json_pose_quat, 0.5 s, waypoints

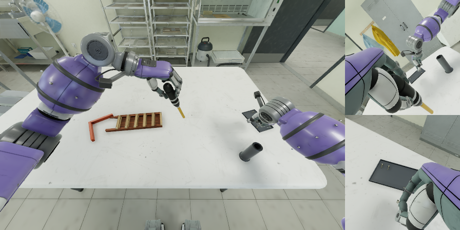R 516 -401 834, 30 21 -93, 20 -97 -15, 0, tips 18 38 106, 19 51 107, 7 43 70, -10 41 62. L 474 3 1053, 9 -41 -91, -3 91 -41, 22, tips 15 -24 124, 23 -62 125, 6 -61 126, -10 -43 56. Base. Head 0 50. Camera 164 0 1308, 64 0 -77, 0 -100 0
{"right": {"position": [0.516, -0.401, 0.834], "rotation": [0.091, -0.978, -0.089, -0.163], "gripper": 0.000, "thumb": [0.018, 0.038, 0.106], "index": [0.019, 0.051, 0.107], "middle": [0.007, 0.043, 0.070], "ring": [-0.010, 0.041, 0.062]}, "left": {"position": [0.474, 0.003, 1.053], "rotation": [0.042, -0.026, 0.977, -0.209], "gripper": 0.022, "thumb": [0.015, -0.024, 0.124], "index": [0.023, -0.062, 0.125], "middle": [0.006, -0.061, 0.126], "ring": [-0.010, -0.043, 0.056]}, "base": [0.000, 0.000, 0.000], "head": [0.000, 0.873]}

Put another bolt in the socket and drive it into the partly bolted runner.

{"right": {"position": [0.498, -0.260, 0.857], "rotation": [0.182, -0.883, -0.313, -0.298], "thumb": [0.018, 0.038, 0.105], "index": [0.019, 0.049, 0.106]}, "left": {"position": [0.474, 0.003, 1.054], "gripper": 0.007, "thumb": [0.017, -0.047, 0.118], "index": [0.022, -0.053, 0.122], "middle": [0.006, -0.049, 0.121]}}
